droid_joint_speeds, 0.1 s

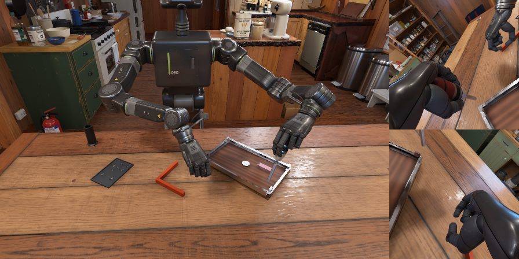R joints 76 13 -81 75 55 -56 39, 583 59 72, -5 10 -99, 88 48 0, 4, tips 18 33 106, 18 61 107, 7 43 74, -10 41 66, -22 39 60. L joints 59 44 -26 69 91 -72 -47, 619 317 191, 21 -24 -95, -59 74 -32, 26, tips 15 -25 124, 24 -65 125, 6 -66 125, -10 -44 56, -22 -42 51. Torso joints 251. Base. Camera 1194 1 658, -84 5 -54, 5 100 0

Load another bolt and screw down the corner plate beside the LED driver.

[-0.15, 0.72, 0.12, 0.60, 0.29, 0.11, -0.44, 0.96, 0.000, 0.000, 0.000, 0.000, 0.000, 0.000, 0.000, 0.000, 0.000, 0.000, 0.000, 0.000, 0.000, 0.000, 0.000, 0.00, 0.00, 0.00, -0.01, 0.00, 0.00, 0.00, 0.88, 0.000, 0.000, 0.000, 0.000, 0.000, 0.000, 0.000, 0.000, 0.000, 0.000, 0.000, 0.000, 0.000, 0.000, 0.000, 0.000, 0.000, 0.000, 0.00]
